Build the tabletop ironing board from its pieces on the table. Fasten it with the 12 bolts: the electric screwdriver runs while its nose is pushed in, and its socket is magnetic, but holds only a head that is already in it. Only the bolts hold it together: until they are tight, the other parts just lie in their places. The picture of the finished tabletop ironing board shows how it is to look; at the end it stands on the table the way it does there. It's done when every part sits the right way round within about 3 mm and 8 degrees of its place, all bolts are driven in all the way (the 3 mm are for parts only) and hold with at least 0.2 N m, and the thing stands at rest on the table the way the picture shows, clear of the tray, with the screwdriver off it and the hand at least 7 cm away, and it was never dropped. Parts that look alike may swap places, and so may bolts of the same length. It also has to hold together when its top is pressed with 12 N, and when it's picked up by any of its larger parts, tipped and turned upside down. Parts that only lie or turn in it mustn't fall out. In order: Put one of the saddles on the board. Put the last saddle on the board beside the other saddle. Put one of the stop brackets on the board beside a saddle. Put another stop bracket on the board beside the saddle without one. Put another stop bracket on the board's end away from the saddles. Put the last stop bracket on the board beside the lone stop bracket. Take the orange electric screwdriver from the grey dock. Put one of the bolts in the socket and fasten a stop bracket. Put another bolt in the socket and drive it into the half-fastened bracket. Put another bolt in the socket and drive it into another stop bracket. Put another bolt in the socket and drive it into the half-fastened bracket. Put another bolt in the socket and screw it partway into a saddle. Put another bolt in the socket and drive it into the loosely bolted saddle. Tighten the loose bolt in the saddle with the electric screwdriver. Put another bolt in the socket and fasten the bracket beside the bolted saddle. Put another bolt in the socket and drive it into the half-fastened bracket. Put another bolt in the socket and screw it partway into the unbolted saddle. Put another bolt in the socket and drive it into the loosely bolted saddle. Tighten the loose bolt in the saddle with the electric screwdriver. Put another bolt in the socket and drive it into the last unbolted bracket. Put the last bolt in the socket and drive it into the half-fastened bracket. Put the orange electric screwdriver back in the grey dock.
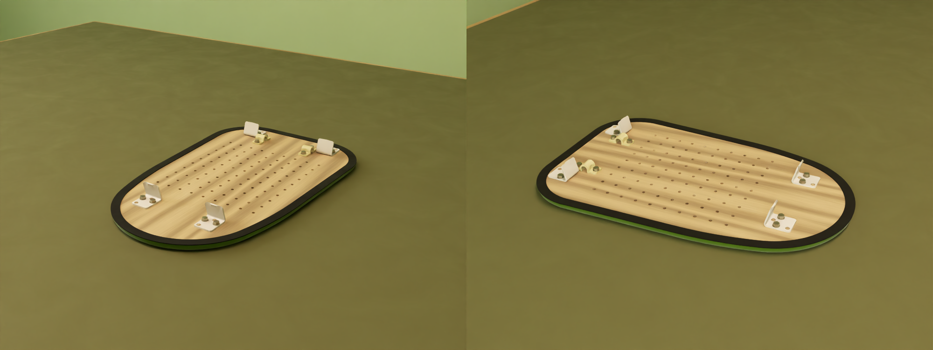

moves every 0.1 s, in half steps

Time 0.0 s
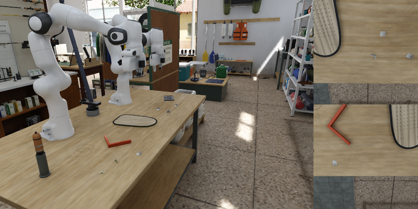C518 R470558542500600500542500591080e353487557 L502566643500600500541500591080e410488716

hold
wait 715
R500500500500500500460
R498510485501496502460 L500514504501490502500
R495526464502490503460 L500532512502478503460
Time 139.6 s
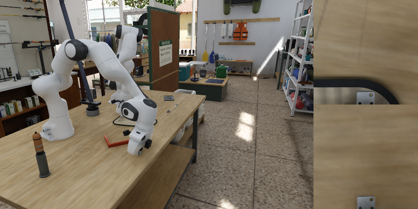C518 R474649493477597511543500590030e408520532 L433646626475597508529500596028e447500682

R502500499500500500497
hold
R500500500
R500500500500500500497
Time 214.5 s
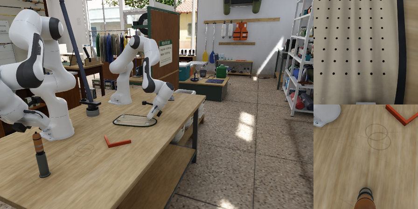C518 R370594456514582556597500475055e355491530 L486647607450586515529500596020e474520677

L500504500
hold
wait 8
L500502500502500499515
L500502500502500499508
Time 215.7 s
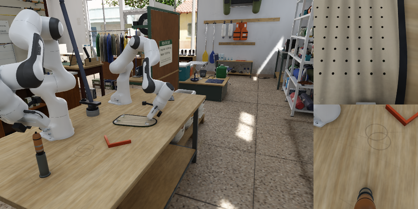C518 R370594456515582556597500475055e355491530 L486647607451586515529500596020e474520677

L498500501
hold
hold
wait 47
R500506500
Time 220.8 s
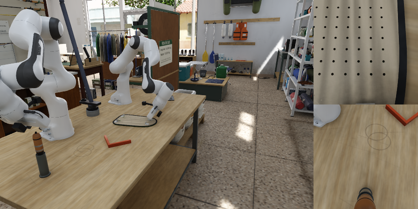C518 R370594456514582556597500475055e355491530 L486647607451586515529499596028e473520677

R499520498
R497528499
R498530501
R498524501
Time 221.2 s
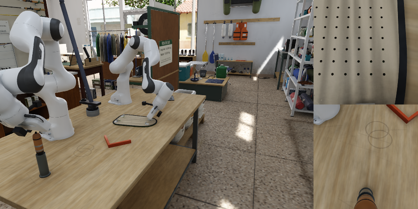C518 R370599455515582556597500475055e357492527 L486647607451586515529499596028e473520677

R498522501
R499518498
R500520500
R500520500
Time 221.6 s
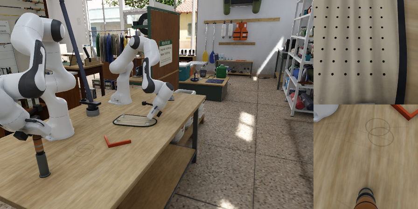C518 R370604455515582556597500475055e359494525 L486647607451586515529499596028e473520677

R500520500
R500518500
R500518500
R500514500
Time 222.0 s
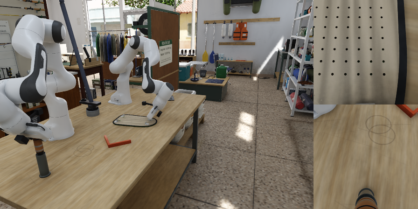C518 R370608455515582556597500475055e360495523 L486647607451586515529499596028e473520677

hold
hold
R502500499500500500497
hold
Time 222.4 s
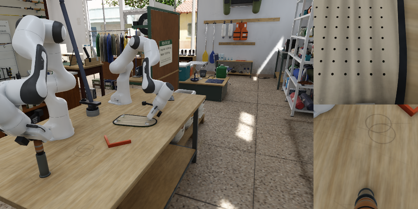C518 R370609455515582556597500475055e361495523 L486647607451586515529499596028e473520677

hold
R500500500500500500497
hold
R500500500500500500497
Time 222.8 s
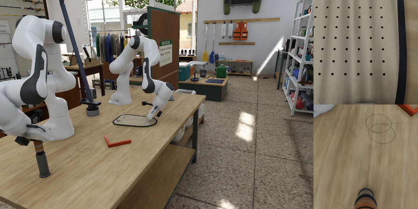C518 R370609455515582556597500475050e361495523 L486647607451586515529499596028e473520677

hold
R500500500500500500497
hold
R500500500500500500497
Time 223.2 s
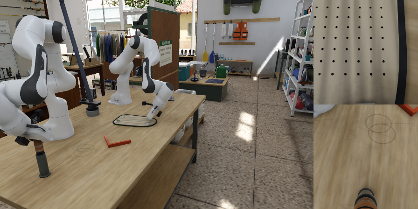C518 R370609455515582556597500475041e361495523 L486647607451586515529499596028e473520677

hold
R500500500500500500497
hold
R500500500500500500497
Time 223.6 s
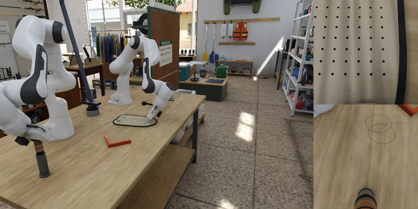C518 R370609455515582556597500475035e361495523 L486647607451586515529499596028e473520677

hold
R500500500500500500497
hold
R500500500500500500497
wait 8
R500500500500500500490
R500500500500500500490
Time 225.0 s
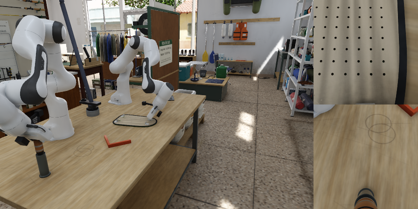C518 R370609455515582556597500475033e361495523 L486647607451586515529499596028e473520677

R500500500500500500490
hold
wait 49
R500492500 L500484500
R498480501 L501464502500500500497
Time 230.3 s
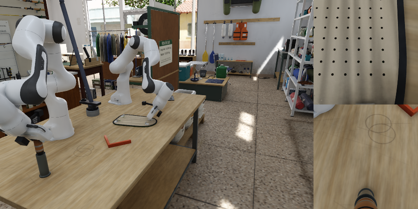C518 R370609455514582556597500475033e361495523 L485647607451586516529499596028e473520677

R500468500 L507446517499494498508
R499462498 L514442540498484497500
R500448500 L525452567499474494497
R500428500 L530470584498468492500
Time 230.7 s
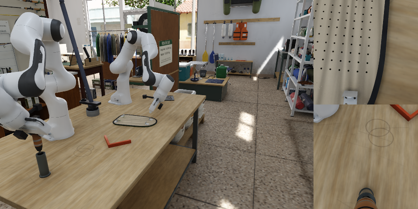C518 R370602456514582556597500475033e357493527 L488636613452587511521500598026e467509685

R502414499 L533482597499464491500
R499410498 L532484599501464490500
R505412504 L529484599501464490497
R512414514 L530486600501464490500
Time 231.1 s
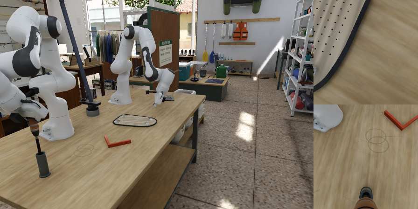C518 R370582456515582556597500474033e350490534 L495632636458591496491500600019e460499696

R530434536500496500500 L532488599503464489497
R549460564 L531488598503466489500
R563476581502494499500 L531490598504466491497
R562478584502494499500 L532492599506464490500
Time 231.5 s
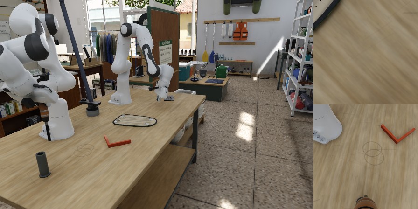C518 R379572468513582556597500477033e342488546 L502629657467594487465501594013e452493705

R562478584500494500500 L532494599506464490497
R562480584499496498500 L534494598507464489500
R565482585501494497500 L535496600508464491497
R565482585502494499500 L535498600509464492500
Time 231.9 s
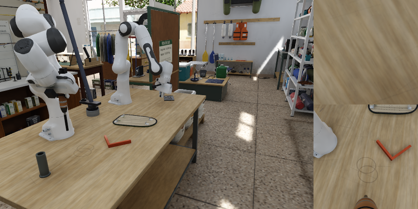C518 R393568486511582556598500481033e334488556 L509628679479596484441500580005e446491711

R565482585500494500500 L533500601508464493504
R562482584 L532500599509466492500
R562482584501496497500 L534500598509464492500
R561482582501494497500 L534502598509464492500
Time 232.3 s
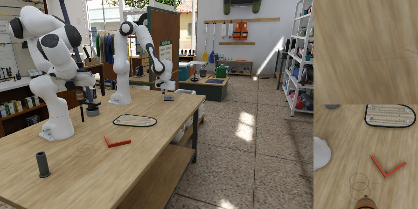C518 R406565504509582557599500484033e328489563 L516628700488598485421500561008e446490715

R564486583 L533504601510464494500
R565488585500496500500 L533506601510464494500
R566490586500494500500 L533508601511464496500
R566490586 L533510601511464496500
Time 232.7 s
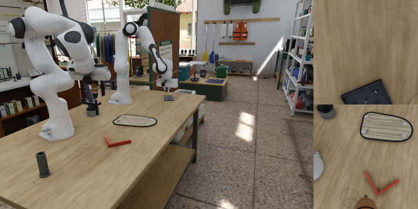C518 R420562523506582556599501488033e326490565 L522629722495599489407500538008e449491720

R568492585501496497500 L536510602513464495500
R567492584501496497500 L532512599512466497500
R567492584502494499500 L529516590511470498500e537518525
R566494586 L524522578510472497500
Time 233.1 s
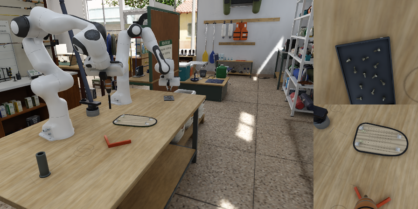C518 R434561541504582557600501492033e329489565 L529631743499600496401499513008e456494724

R566496586502496499500 L518532554508480498500
R565498585501496497500 L511540531504488500500
R565500585501494497500 L507542512
R566500586 L502536503
